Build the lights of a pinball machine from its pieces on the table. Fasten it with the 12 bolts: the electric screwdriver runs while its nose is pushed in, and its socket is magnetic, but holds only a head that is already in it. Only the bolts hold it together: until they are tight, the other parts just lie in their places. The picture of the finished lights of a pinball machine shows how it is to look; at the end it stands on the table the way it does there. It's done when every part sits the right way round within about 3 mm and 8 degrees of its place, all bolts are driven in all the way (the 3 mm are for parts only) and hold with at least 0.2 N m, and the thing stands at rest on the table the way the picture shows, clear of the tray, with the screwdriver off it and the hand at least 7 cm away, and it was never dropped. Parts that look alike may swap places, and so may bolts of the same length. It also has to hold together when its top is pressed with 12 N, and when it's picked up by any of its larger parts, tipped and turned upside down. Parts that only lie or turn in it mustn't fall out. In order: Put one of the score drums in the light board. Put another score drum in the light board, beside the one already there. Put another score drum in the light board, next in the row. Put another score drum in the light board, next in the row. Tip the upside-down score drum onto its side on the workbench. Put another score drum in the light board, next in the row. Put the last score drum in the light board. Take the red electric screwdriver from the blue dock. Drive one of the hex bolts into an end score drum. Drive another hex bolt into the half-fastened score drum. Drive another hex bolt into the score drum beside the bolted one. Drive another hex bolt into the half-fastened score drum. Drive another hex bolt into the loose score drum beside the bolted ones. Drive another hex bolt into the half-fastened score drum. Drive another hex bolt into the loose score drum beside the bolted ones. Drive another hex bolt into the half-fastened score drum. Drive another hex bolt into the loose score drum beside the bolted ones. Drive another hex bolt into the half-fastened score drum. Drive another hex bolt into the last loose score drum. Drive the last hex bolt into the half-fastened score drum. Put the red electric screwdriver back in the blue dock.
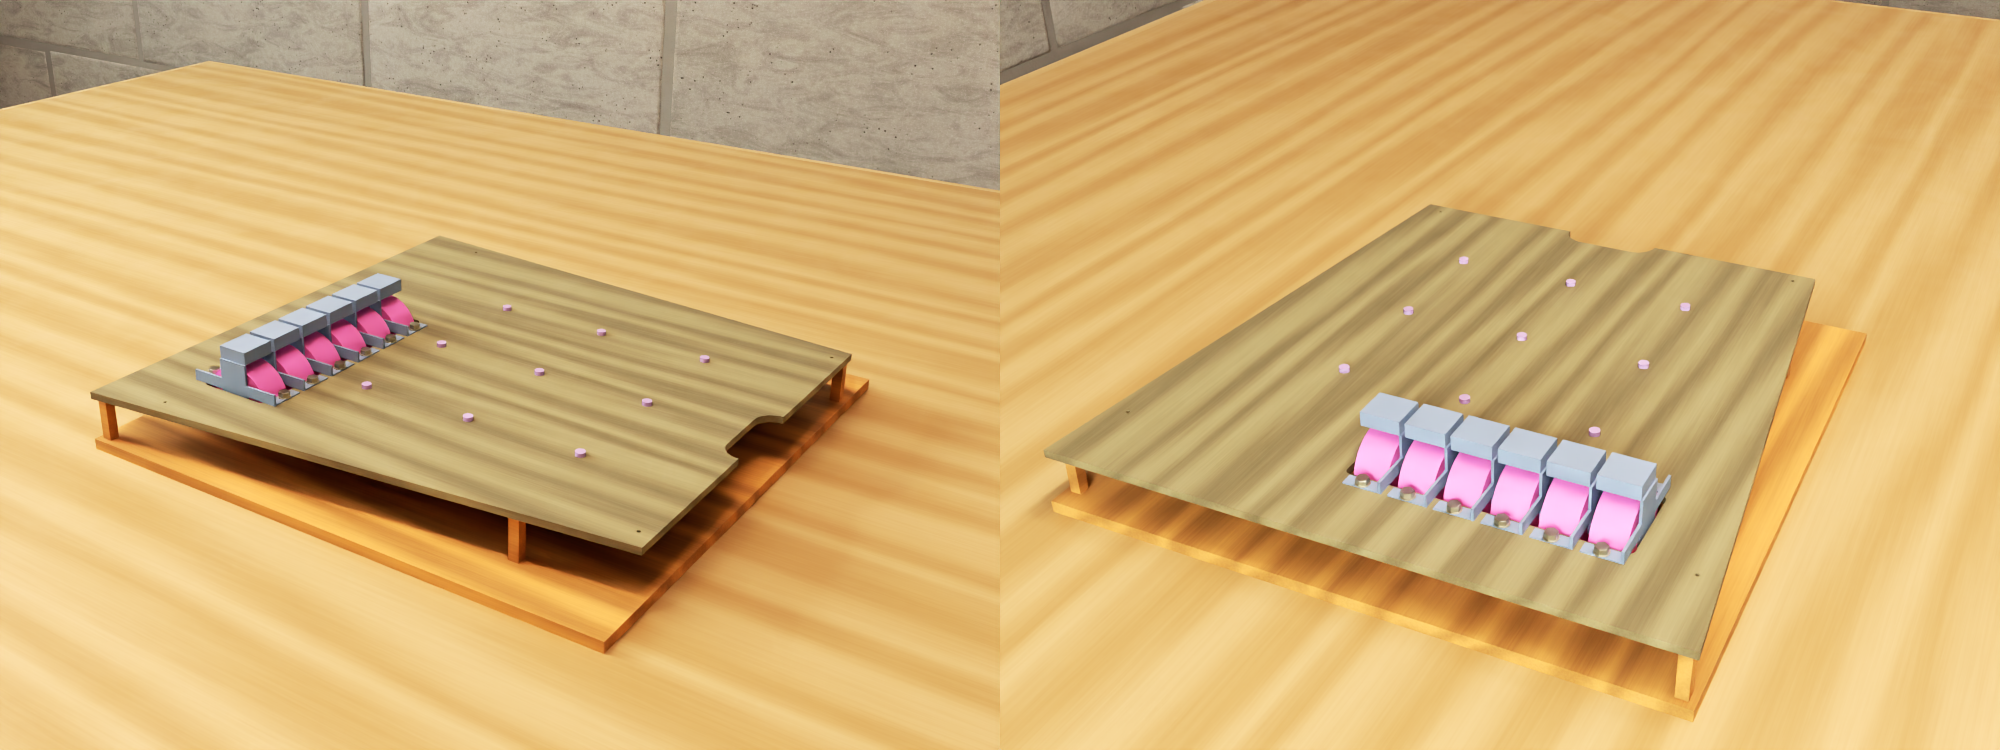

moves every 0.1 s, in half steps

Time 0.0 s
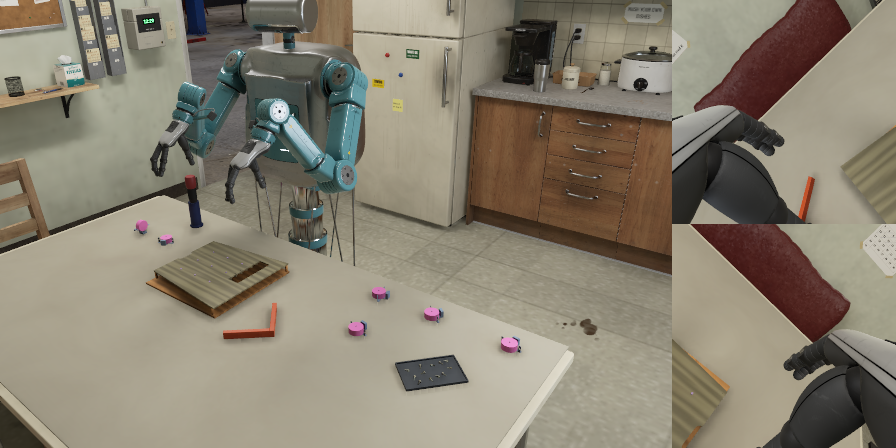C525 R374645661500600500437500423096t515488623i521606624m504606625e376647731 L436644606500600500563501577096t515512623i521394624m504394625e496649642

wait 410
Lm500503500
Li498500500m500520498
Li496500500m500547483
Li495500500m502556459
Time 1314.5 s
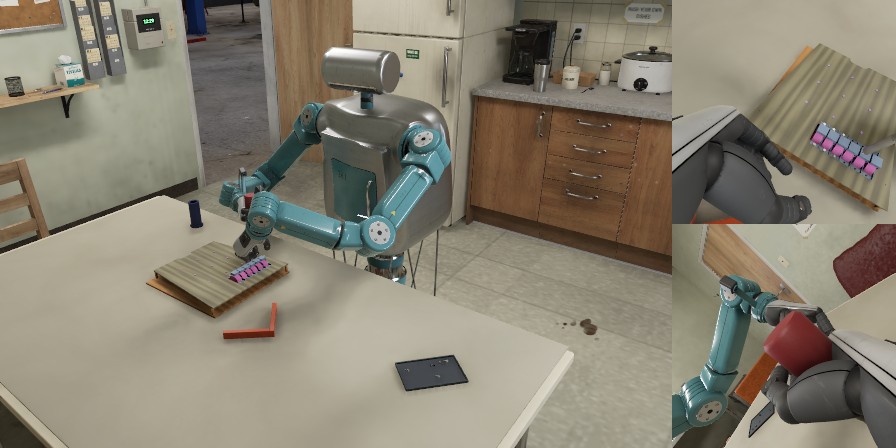C525 R449669624594502466466506406000t535565602i520539566m506539565e434681731 L443682591528568568585450515014t515474624i515432625m507456574e517662571

hold
hold
hold
hold
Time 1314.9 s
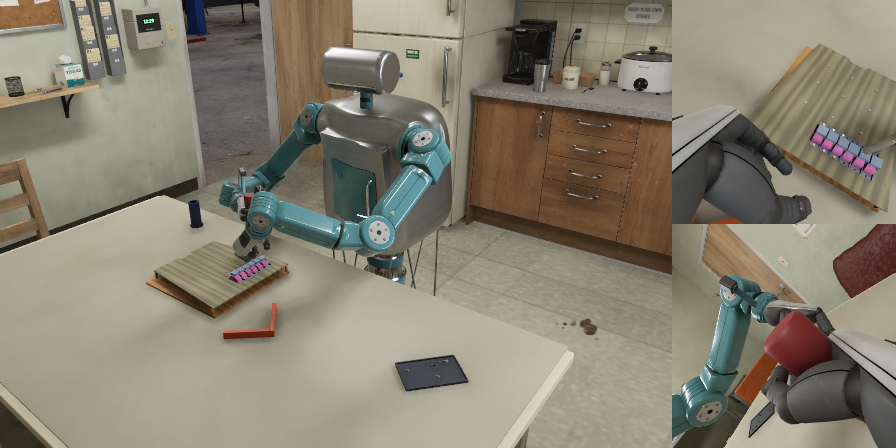C525 R449669624594502466466506406000t535565602i520539566m506539565e434681732 L443682592528568568585450515014t515474624i515432625m507456574e517662571

hold
hold
hold
hold
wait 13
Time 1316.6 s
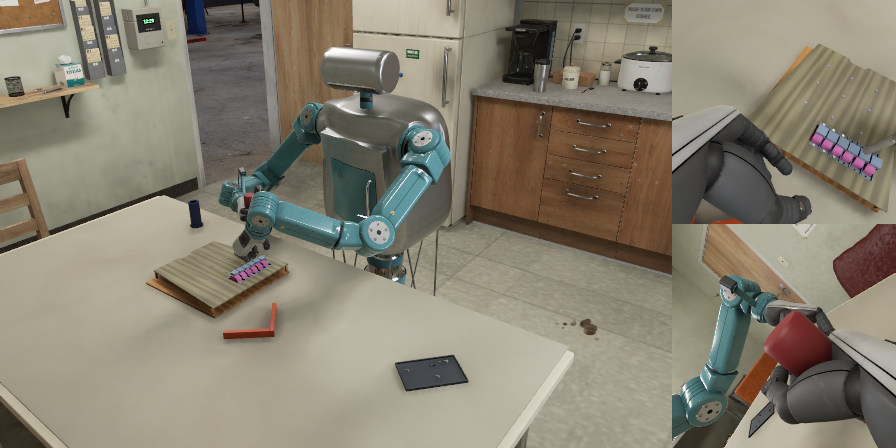C525 R449669625594502466466506406000t535565602i520539566m506539565e434681732 L443682592528568568585450515014t515474624i515432625m507456574e517662571

hold
hold
Rm499508492
hold
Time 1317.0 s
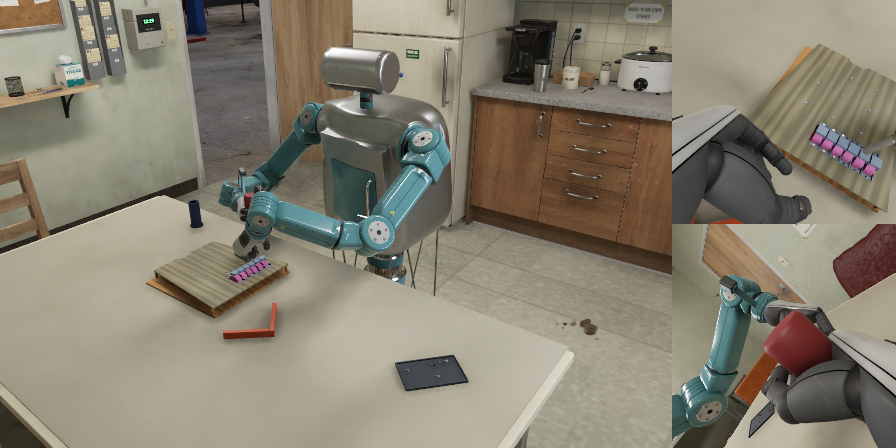C525 R449669625594502466466506406000t535565602i520539566m505539565e434681732 L443682592528568568585450515014t515474624i515432625m507456574e517662571

hold
hold
hold
Rm501508492
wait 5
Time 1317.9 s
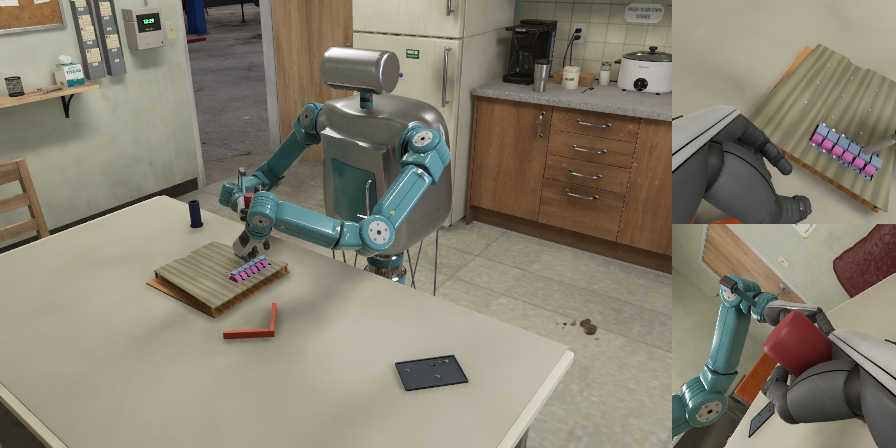C525 R449669625594502466466506406000t535565602i520539566m505539565e434681732 L443682592528568568585450515014t515474624i515432625m507456574e517662571

hold
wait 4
Rm500507491
hold
hold
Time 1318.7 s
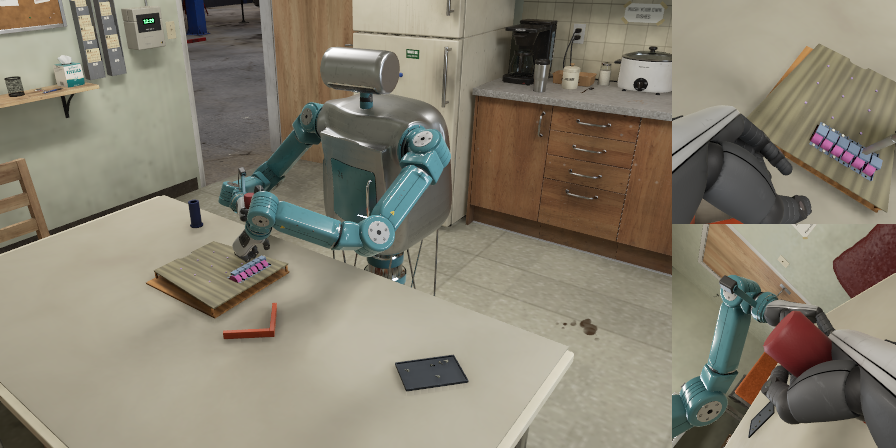C525 R449669625594502466466506406000t535565602i520539566m505539565e434681732 L443682592528568568585450515014t515474624i515432625m507456574e517662571

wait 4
Ri501508491
hold
hold
hold
Rm500508492
hold
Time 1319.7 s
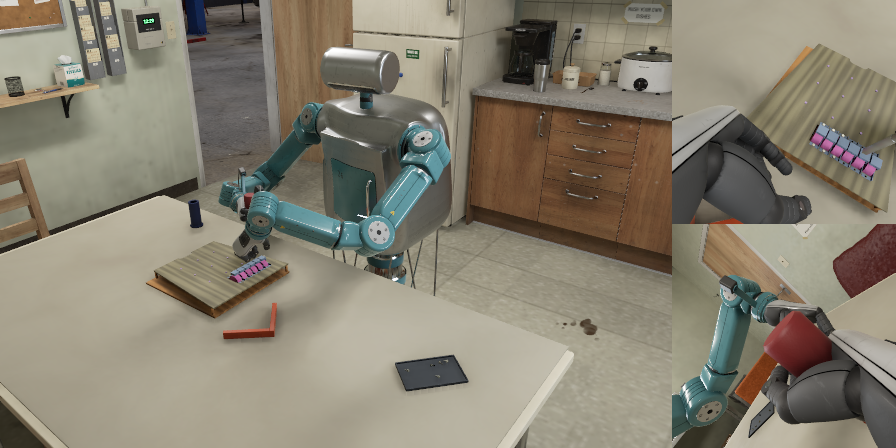C525 R449669625594502466466506406000t535565602i520539566m505539565e434681732 L443682592528568568585450515014t515474624i515432625m507456574e517662571

hold
hold
hold
hold
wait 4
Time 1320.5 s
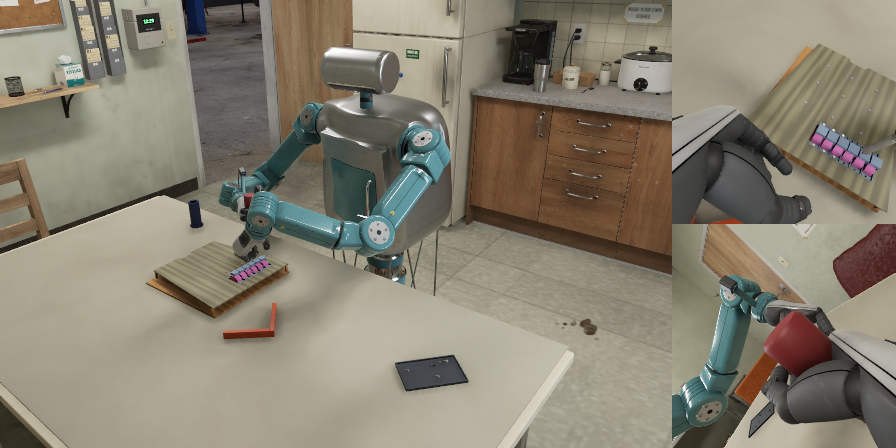C525 R449669625594502466466506406000t535565602i520539566m505539565e434681732 L443682592528568568585450515014t515474624i515432625m507456574e517662571

hold
hold
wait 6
Ri502508491
hold
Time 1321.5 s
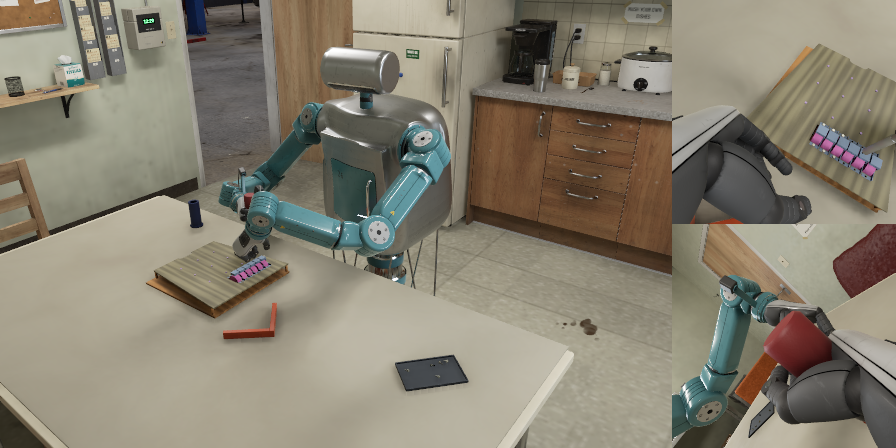C525 R449669625594502466466506406000t535565602i520539566m505539565e434681732 L443682592528568568585450515014t515474624i515432625m507456574e517662571

hold
hold
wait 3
Ri501509491
R503510493
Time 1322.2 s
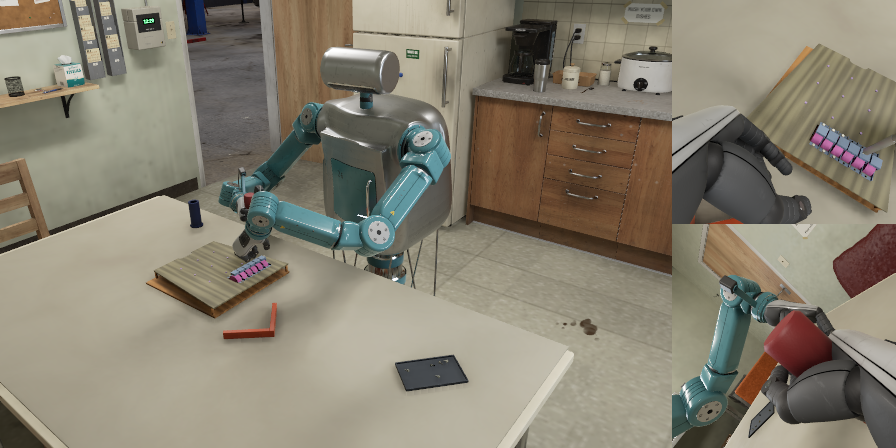C525 R449669625594502466466506406000t535565602i521539566m505539565e434681732 L443682592528568568585450515014t515474624i515432625m507456574e517662571

R505526483502498500500m501508492
R505538483
R501544494
R500540500m500508492
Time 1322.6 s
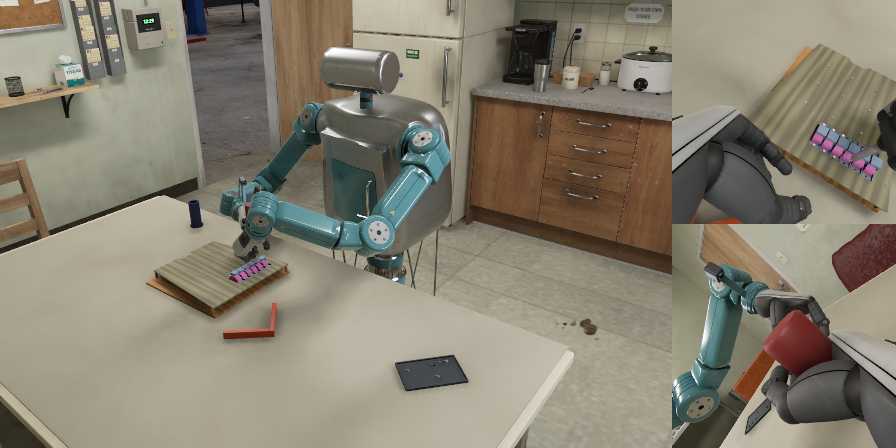C525 R450677622594501467467507406000t535565602i520539566m506539565e436684729 L443682592528568568585450515014t515474624i515432625m507456574e517662571

R500524500i501509491
R502512500
R500510500
R500506500
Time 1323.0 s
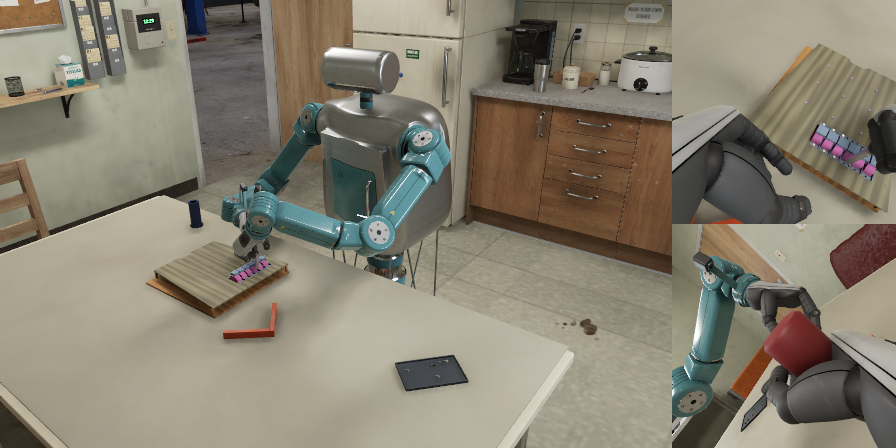C525 R450681622594501467467507406000t535565602i520539566m506539565e438685728 L443682592528568568585450515014t515474624i515432625m507456574e517662571

hold
hold
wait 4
Rm499508492
hold
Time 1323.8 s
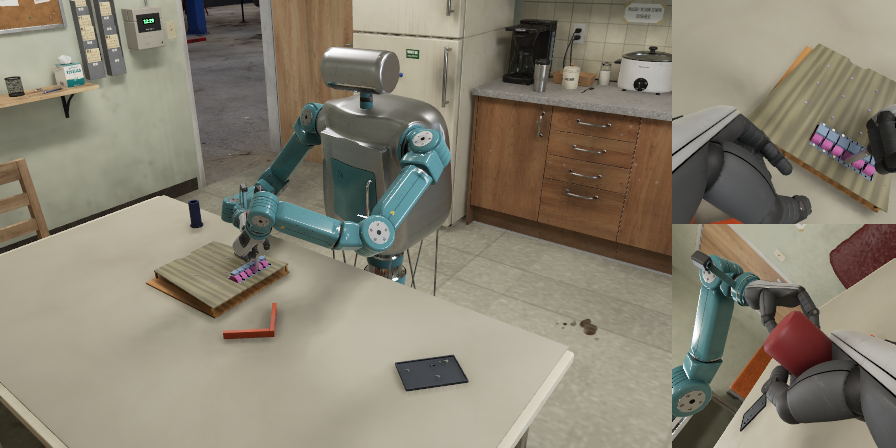C525 R450681622594501467467507406000t535565602i520539566m506539565e438685728 L443682592528568568585450515014t515474624i515432625m507456574e517662571

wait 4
Rm501508492
Ri501509492
hold
hold
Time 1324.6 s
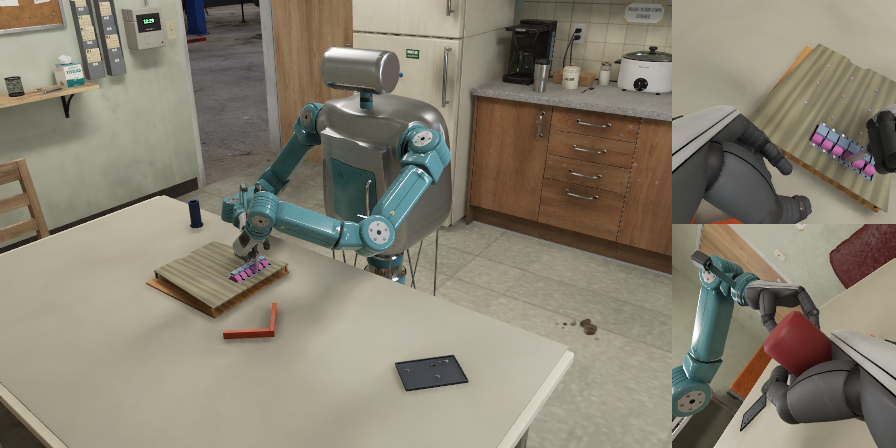C525 R450681622594501467467507406000t535565602i520539566m506539565e438685728 L443682592528568568585450515014t515474624i515432625m507456574e517662571

hold
hold
hold
hold
Rm500508492
Ri501508491
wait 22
Ri501508490
hold
hold
hold
hold
hold
R500500500500500500500
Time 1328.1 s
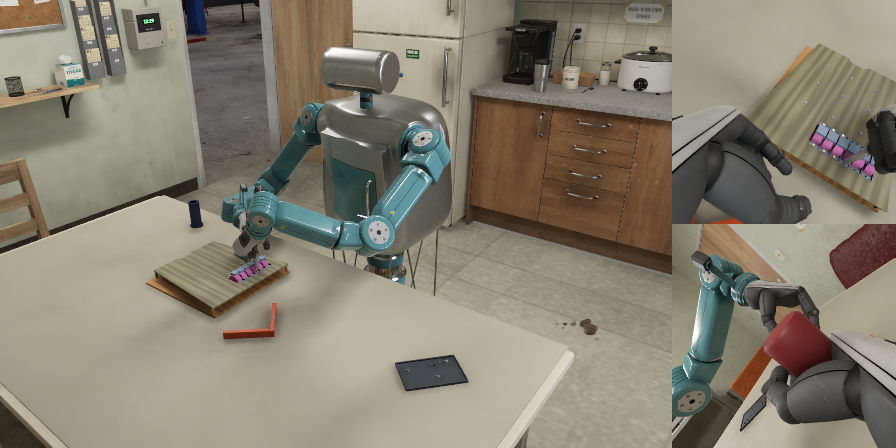C525 R450681622594501467467507406000t535565602i520539566m505539565e438685728 L443682592528568568585450515014t515474624i515432625m507456574e517662571

R500504498
hold
R502502500m500507491
R502502500i502508491
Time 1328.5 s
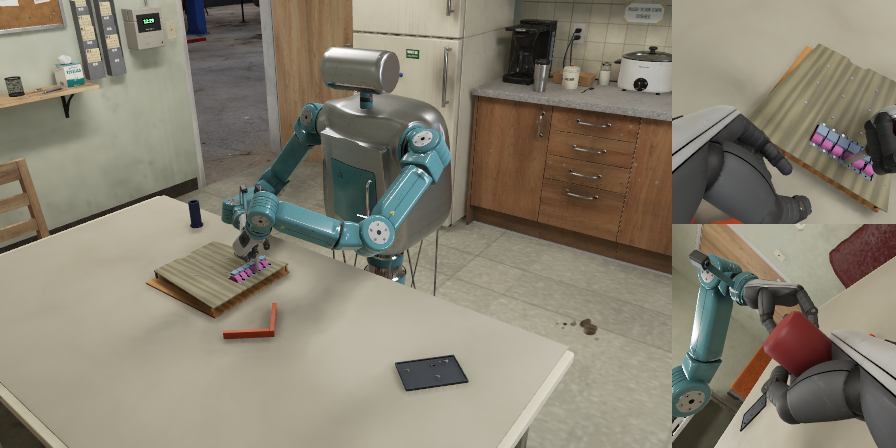C525 R450682622594501467467507406000t535565602i520539566m505539565e438686728 L443682592528568568585450515014t515474624i515432625m507456574e517662571

hold
R500502500
hold
R500502502
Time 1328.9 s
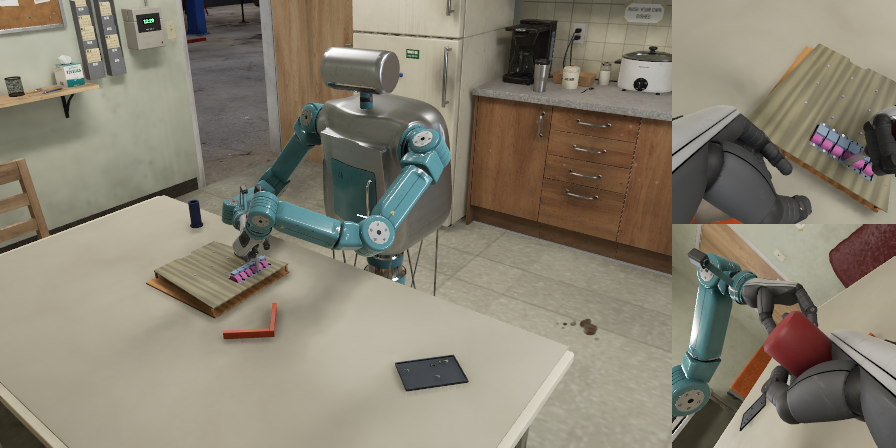C525 R450682622594501467467507406000t535565602i521539566m505539565e439686728 L443682592528568568585450515014t515474624i515432625m507456574e517662571

Ri501509491m500508492
hold
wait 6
Ri501509492
hold
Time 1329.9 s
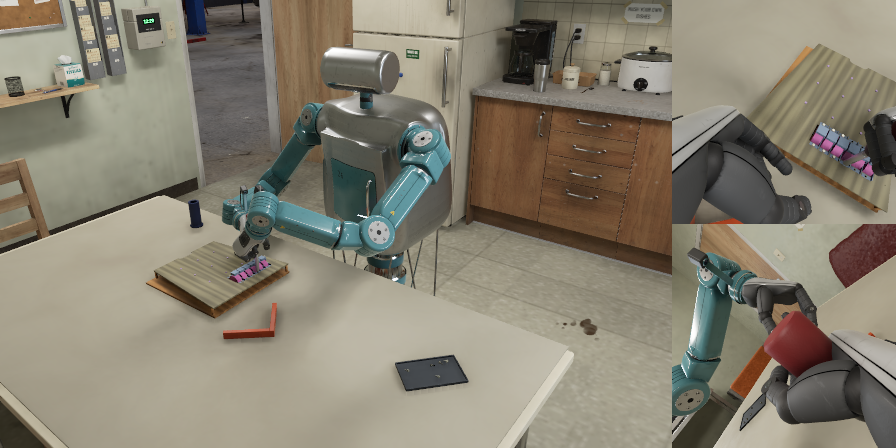C525 R450682622594501467467507406000t535565602i520539566m505539565e439686728 L443682592528568568585450515014t515474624i515432625m507456574e517662571

Rm500508493
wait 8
Rm500508492
hold
hold
hold
hold
hold
hold
hold
Ri501508491
hold
hold
hold
hold
Rm501507491
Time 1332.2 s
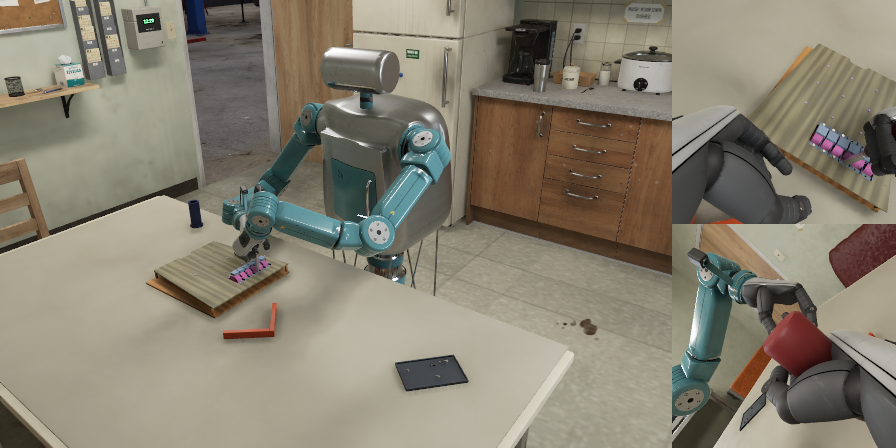C525 R450682622594501467467507406000t535565602i520539566m505539565e439686728 L443682592528568568585450515014t515474624i515432625m507456574e517662571

hold
hold
hold
hold
hold
Rm500508492
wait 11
Rm499508492
R500500500
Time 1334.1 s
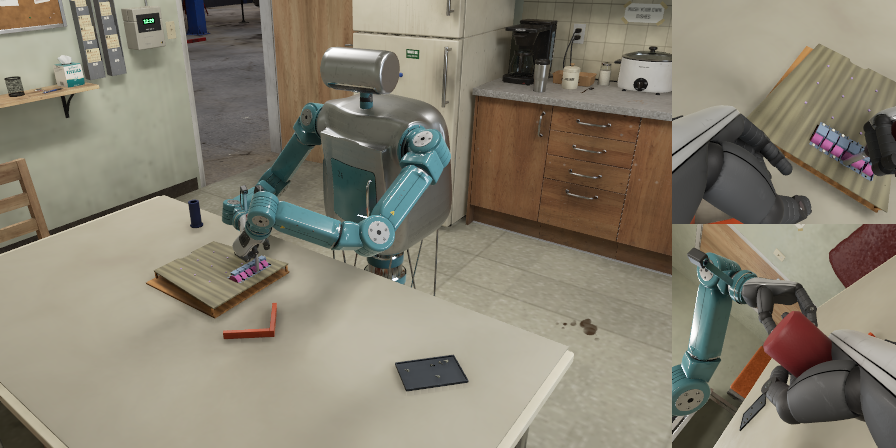C525 R450682622594501467467507406000t535565602i520539566m505539565e439686728 L443682592528568568585450515014t515474624i515432625m507456574e517662571

hold
R500502500m500508492
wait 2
R500500500
R500502500m501508492
hold
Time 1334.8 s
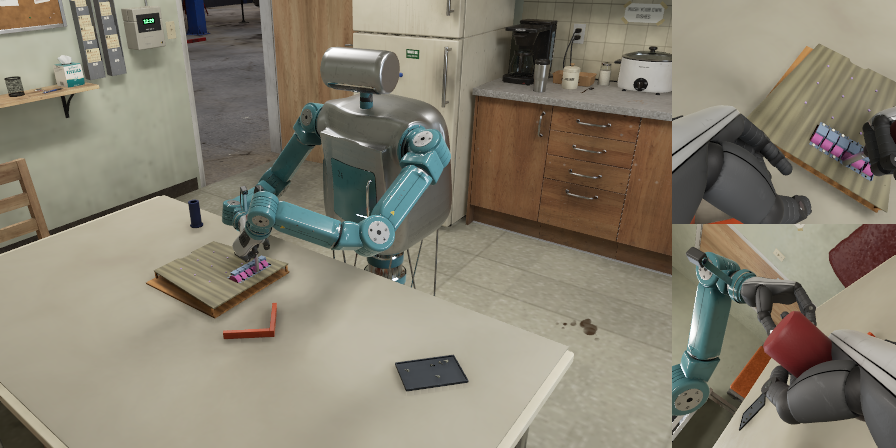C525 R450683622594501467467507406000t535565602i520539566m506539565e439686728 L443682592528568568585450515014t515474624i515432625m507456574e517662571

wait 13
Rm500508492
hold
hold
hold
hold
hold
hold
hold
hold
hold
hold
hold
R500502500
R502502500
R502504500
hold
R502506500
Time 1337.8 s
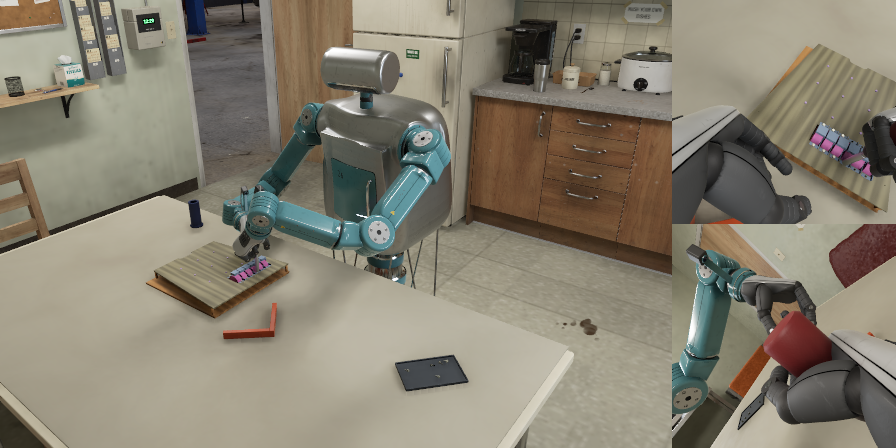C525 R450683622594502467467507406000t535565602i520539566m506539565e439686728 L443682592528568568585450515014t515474624i515432625m507456574e517662571

hold
hold
R500504500
R500506500m499508492
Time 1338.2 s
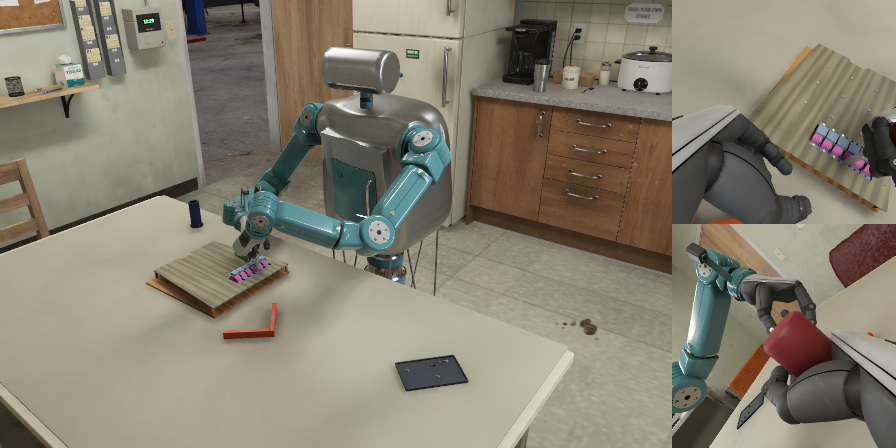C525 R451684622594502467467507406000t535565602i520539566m506539565e439686728 L443682592528568568585450515014t515474624i515432625m507456574e517662571

hold
hold
hold
R498504500
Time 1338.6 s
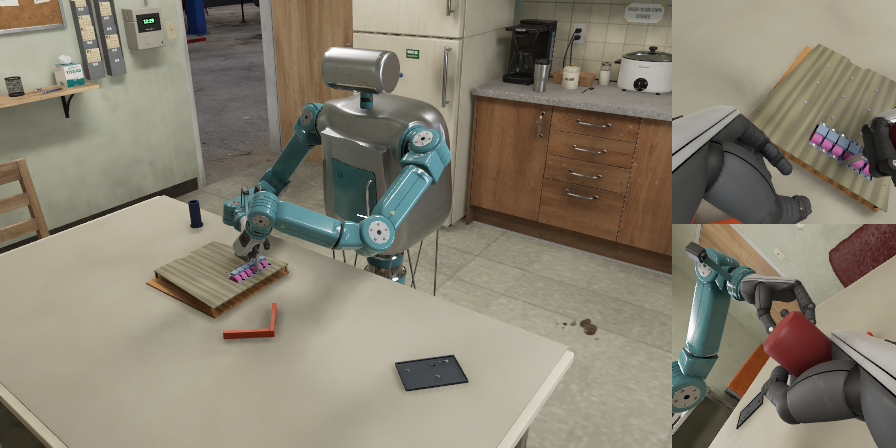C525 R451684622594502467467507406000t535565602i520539566m505539565e439686728 L443682592528568568585450515014t515474624i515432625m507456574e517662571

R498506500m500508492
hold
R500504500m501508492
hold
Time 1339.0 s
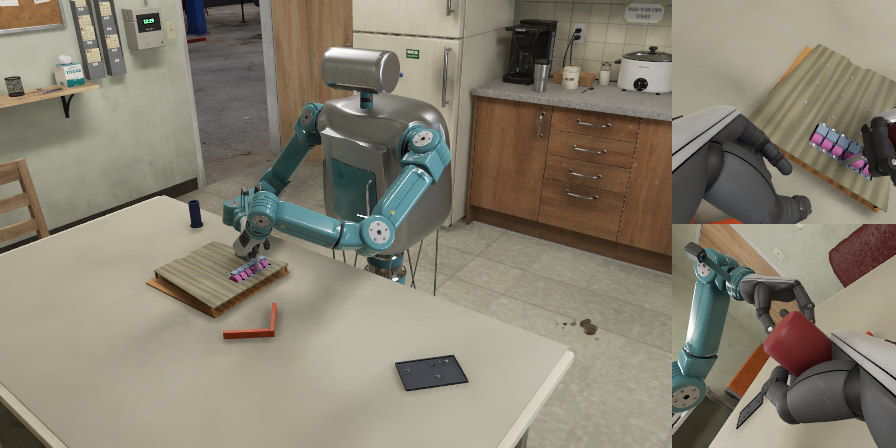C525 R451684622594502467467507406000t535565602i520539566m505539565e439686728 L443682592528568568585450515014t515474624i515432625m507456574e517662571

hold
R500506500
hold
hold
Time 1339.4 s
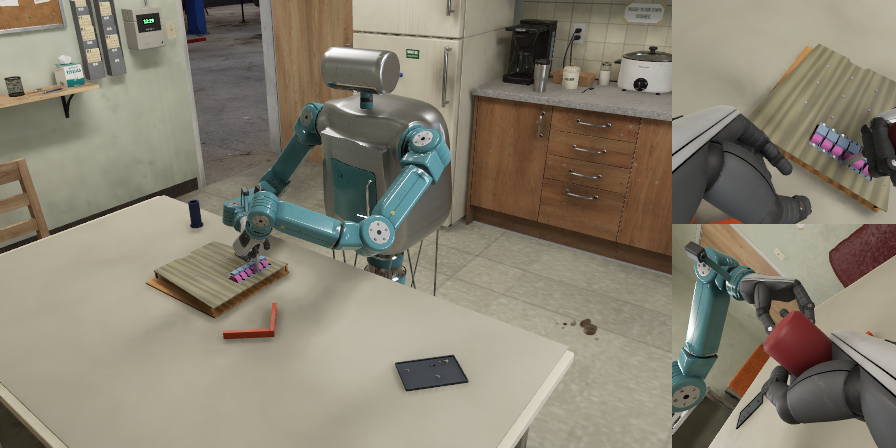C525 R451684622594502467467507406000t535565602i520539566m506539565e439686728 L443681592528568568585450515014t515474624i515432625m507456574e517662571

hold
hold
hold
R500506500
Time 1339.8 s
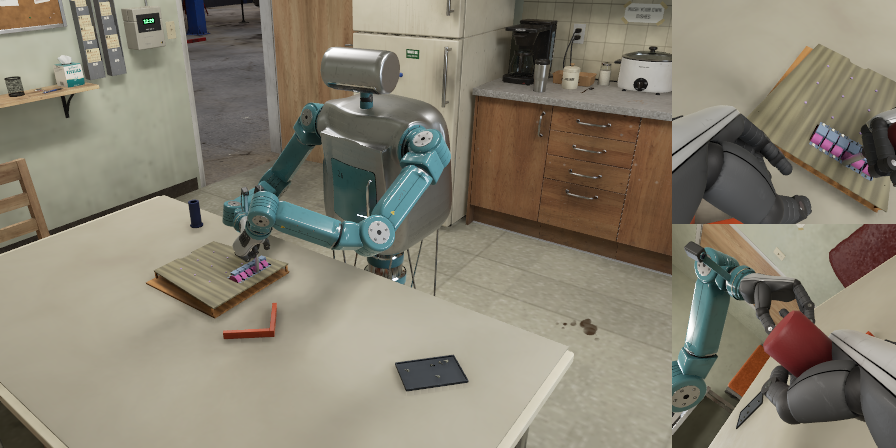C525 R451684622594502467467507406000t535565602i520539566m506539565e439686728 L443682592528568568585450515014t515474624i515432625m507456574e517662571

hold
hold
R500506502
hold
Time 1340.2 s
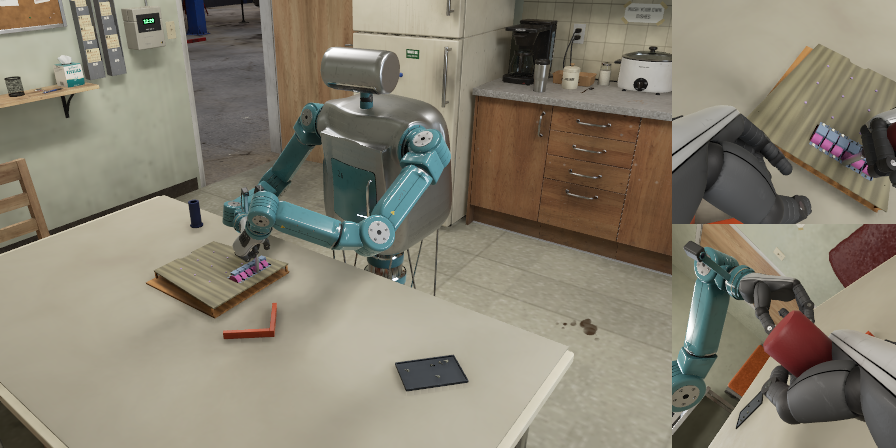C525 R451685622594502467467507406000t535565602i520539566m506539565e439686728 L443681592528568568585450515014t515474624i515432625m507456574e517662571

R500506500
R500506500
hold
hold
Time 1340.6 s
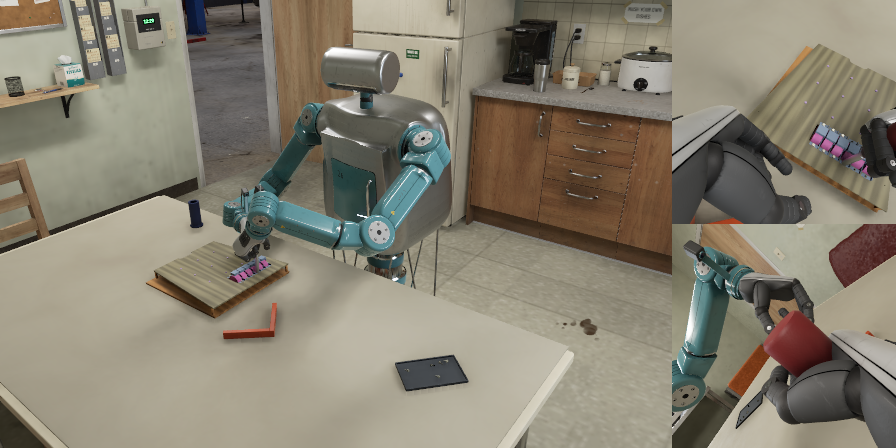C525 R450685622594502467467507406000t535565602i520539566m506539565e439686728 L443681592528568568585450515014t515474624i515432625m507456574e517662571

hold
R500506500m499508492
hold
hold
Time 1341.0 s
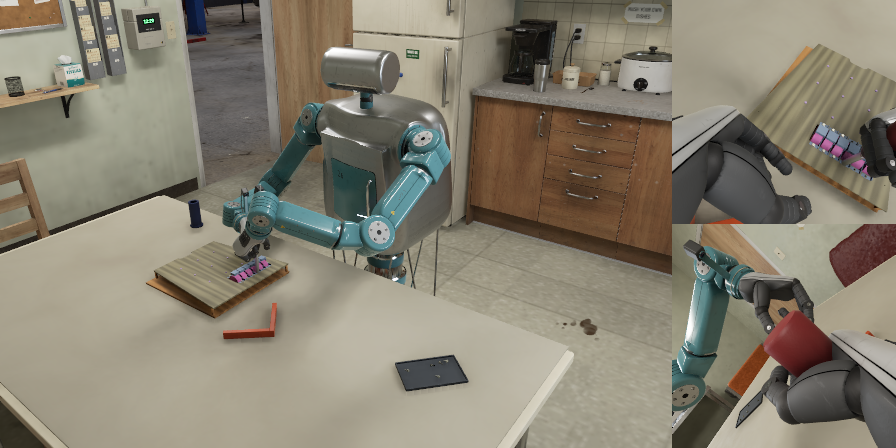C525 R450685622594502467467507406000t535565602i520539566m505539565e439686727 L443681592528568568585450515014t515474624i515432625m507456574e517662571

hold
Ri502509492
hold
Rm500508492
Ri501509492
hold
hold
Rm500508493
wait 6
Rm501508492
hold
hold
Ri500509492
hold
Rm500508492
hold
Ri501509492
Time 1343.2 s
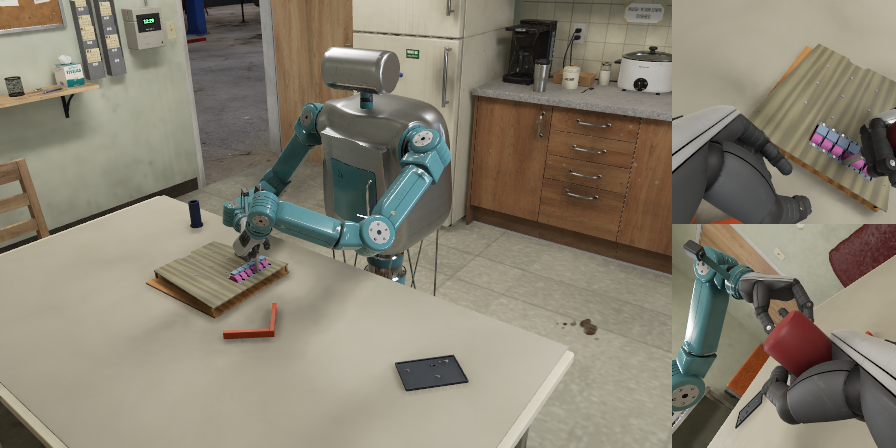C525 R450685622594502467467507406000t534565602i520539566m506539565e439686728 L443681592528568568585450515014t515474624i515432625m507456574e517662571

Rm499508492
hold
hold
hold
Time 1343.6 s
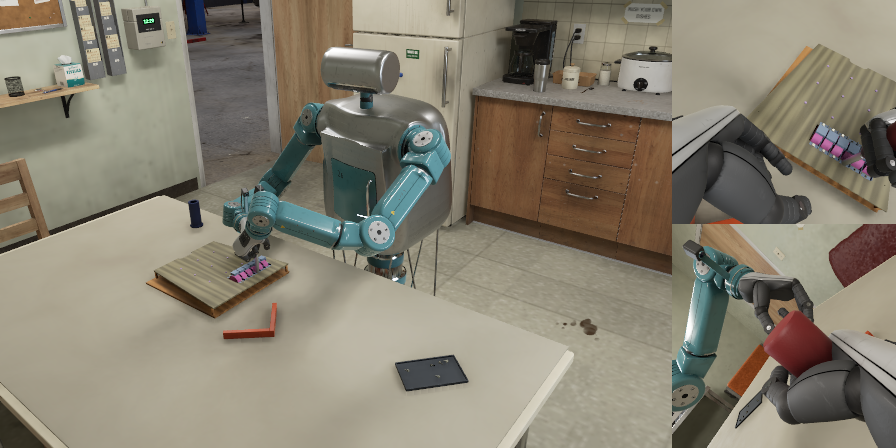C525 R450685622594502467467507406000t534565602i520539566m505539565e439686728 L443681592528568568585450515014t515474624i515432625m507456574e517662571

Rt500502498
hold
hold
hold
Ri502509492
Rt499502499
Rm501508493
Rt499501500
hold
Ri501509492
hold
hold
Rm499508492
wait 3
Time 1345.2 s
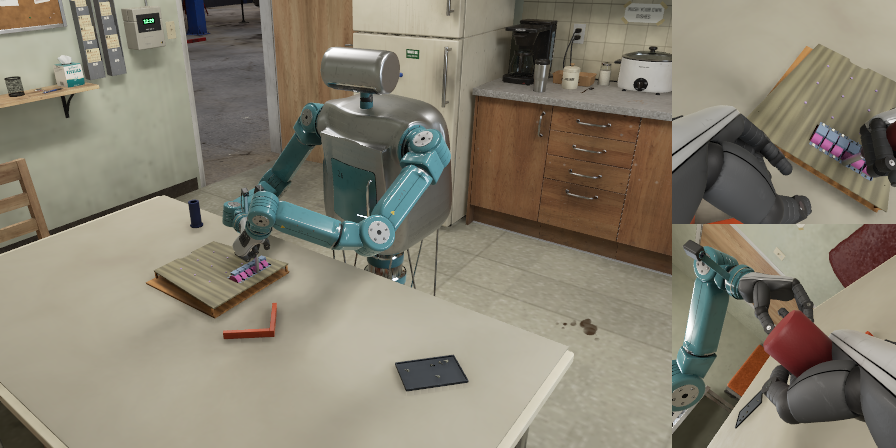C525 R450685622594503467467507406000t534565602i520539566m505539565e439686728 L443681592528568568585450515014t515474624i515432625m507456574e517662571

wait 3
Ri500509492
hold
Rm500508492
Rt500501500
hold
Rt500501499
hold
R502496500i502509491
R502484502
R500460500
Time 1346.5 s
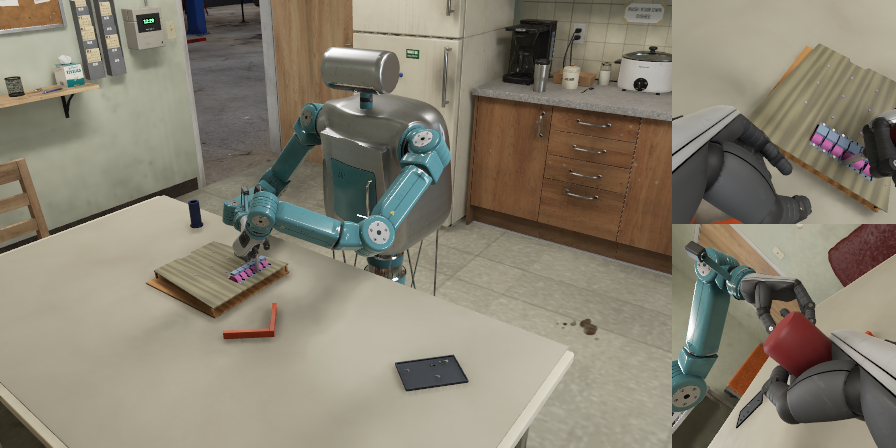C525 R451683622594502467467508406000t535565602i520539566m505539565e439686728 L443682592528568568585450515014t515474624i515432625m507456574e517662571

R500430500
R502432522500490498500m501508492
R501450553500476500500
R498470571500466500500
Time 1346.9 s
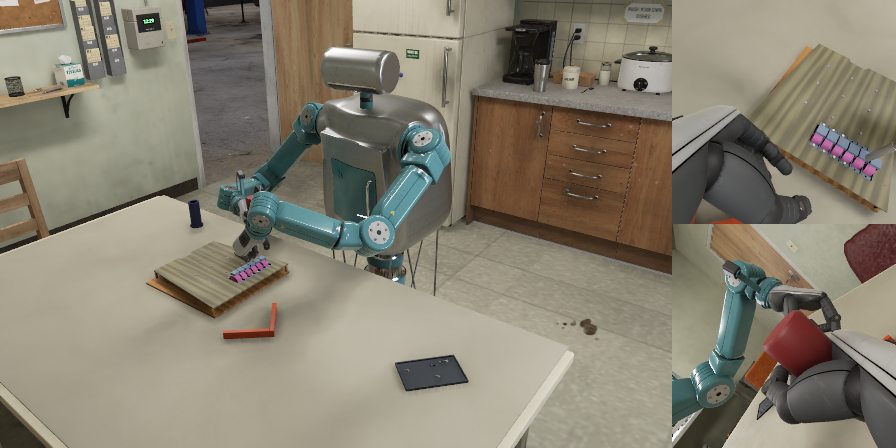C525 R451671629597501478478508403000t535565602i520539566m506539565e434682730 L443681592528568568585450515014t515474624i515432625m507456574e517662571

R501482577500464500500
R500488571498466500500
R499492563498470502500
R497496541500480502500
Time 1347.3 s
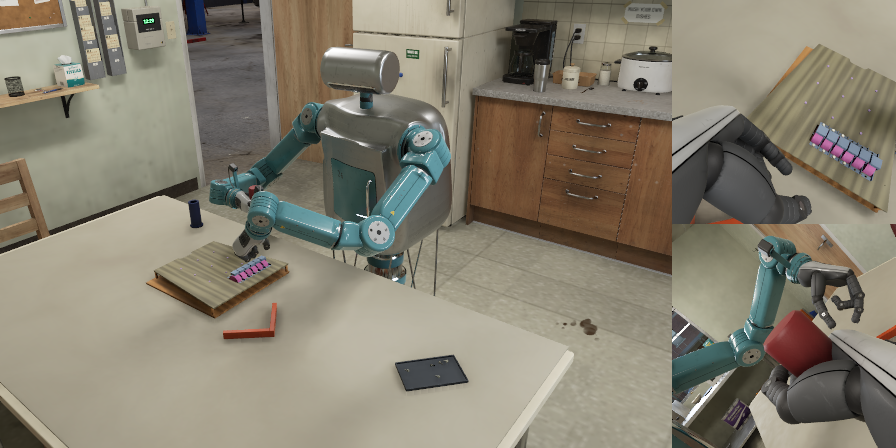C525 R451669644600501500500508400000t535565602i520539566m506539565e431678734 L443682592528568568585450515014t515474624i515432625m507456574e517662571

R499498516500490502500
hold
Rm500507491
hold
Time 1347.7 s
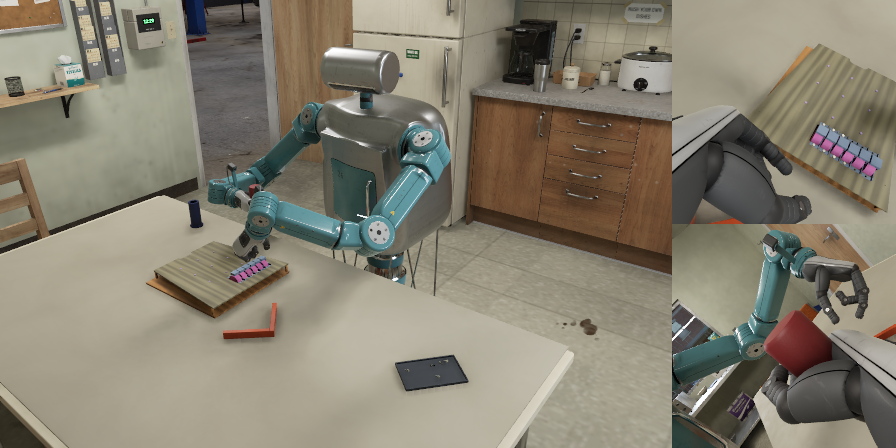C525 R451668645600501502502508400000t535565602i520539566m506539565e431678734 L443682592528568568585450515014t515474624i515432625m507456574e517662571

hold
Ri501509492m499508492
hold
B500504503
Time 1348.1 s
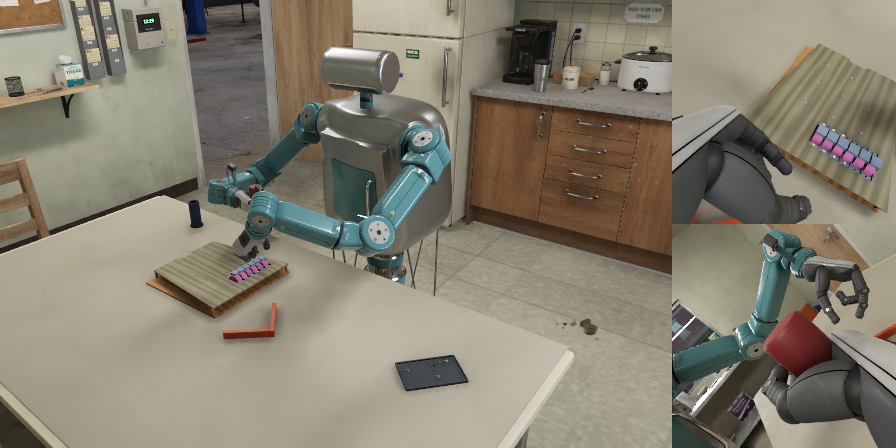C525 R451669645600501502502508400000t535565602i520539566m505539565e431678734 L443682592528568568585450515014t515474624i515432625m507456574e517662571

R500500500 B499514509
B498527517
B498540526
B497550533
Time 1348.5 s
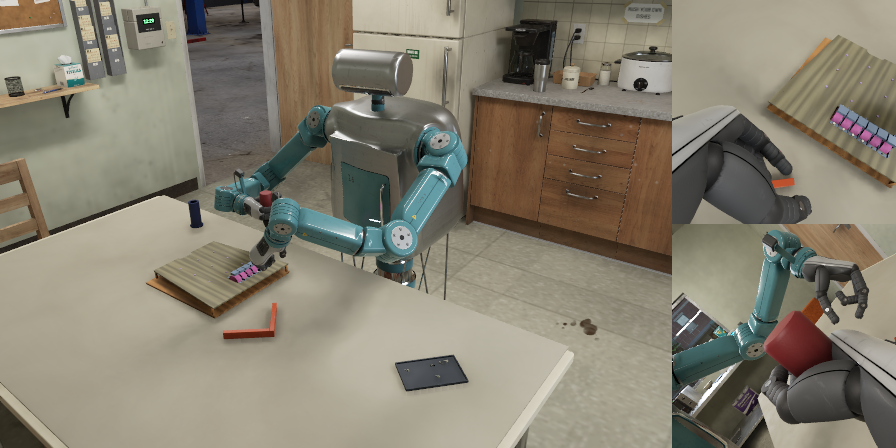C525 R463669630600501509509507401000t535565602i520539566m505539565e436678721 L458682576524568569584450520014t515474624i515432625m507456574e530662563

B496557537
Rm501508492 B495560539
B495560539
B495556537
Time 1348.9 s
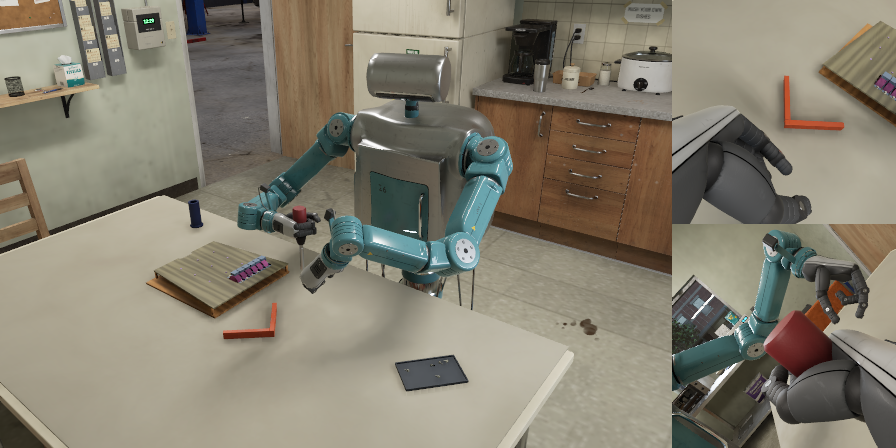C525 R489669604598501521521508402000t535565602i520539566m506539565e451678691 L491682549515568572581450530014t515474624i515432625m507456574e563662545

B496550533
B497542527
B498530520
Rm500508493 B499517512
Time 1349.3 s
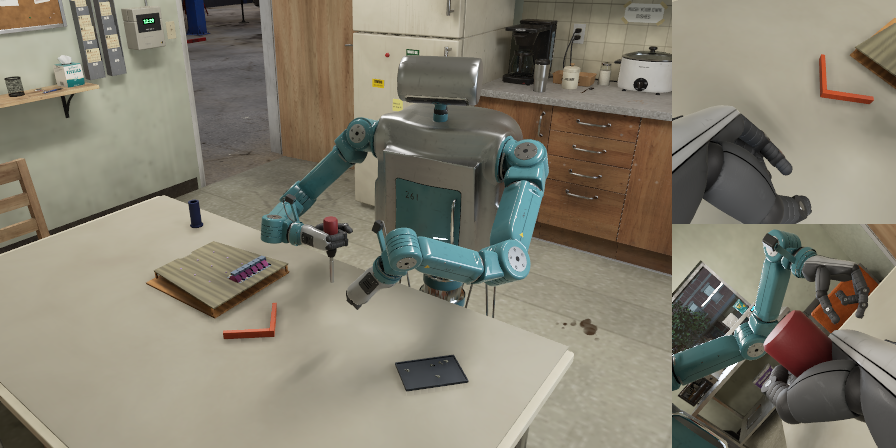C525 R507669588596501528528508404000t535565602i520539566m506539565e464678670 L513682534510568573579450536014t515474624i515432625m507456574e588662535

B501507505
B503509506
B505521515
Ri500509491 B507536524
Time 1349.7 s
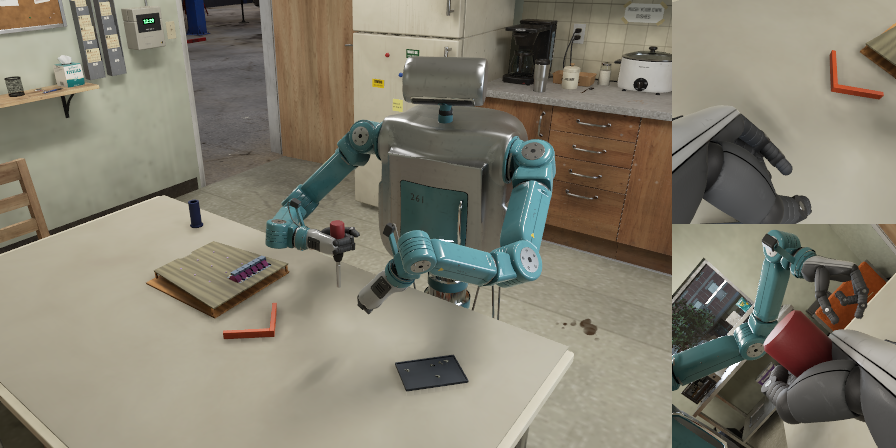C525 R513669582595501531531507405000t535565602i520539566m506539565e467678663 L520681528508568573577450539014t515474624i515432625m507456574e595662531

B509547531
B510554537
B511559540
Rm500508492 B511560540
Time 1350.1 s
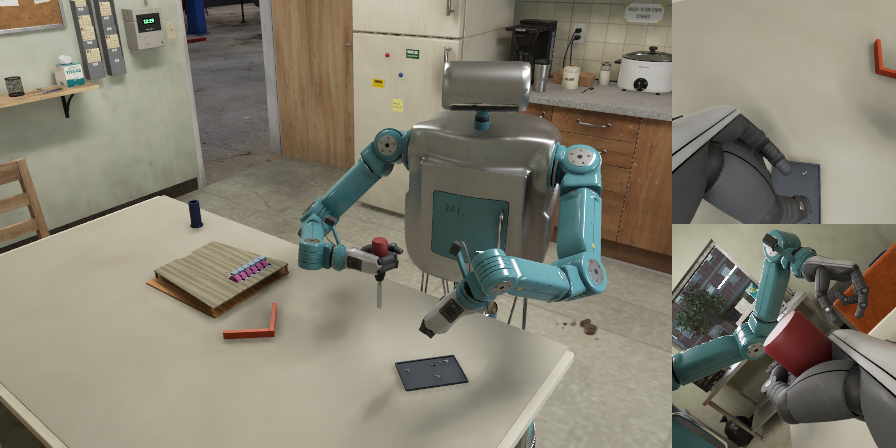C525 R539669557591501542542508409000t535565602i519539566m506539565e483678634 L552682504499568573572450547014t515474624i515432625m507456574e625662517

Ri502509491 B511557539
B510552536
B508544530
B506533522
